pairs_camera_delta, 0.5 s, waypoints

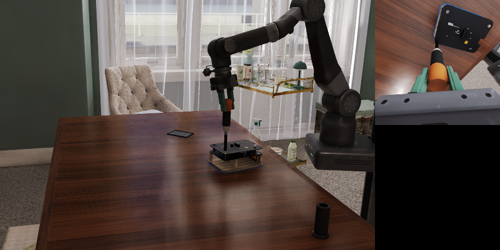R 153 -67 1628, 15 98 12, 69 -19 70, 38. Base. Camera 1403, 1 -96 -27

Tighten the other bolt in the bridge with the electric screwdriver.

position x=+1 y=+2 z=+1 rotation rx=+0.2 ry=+0.1 rz=+0.0 grip=-10 | base forward=+0 left=+0 turn_left=+0.0
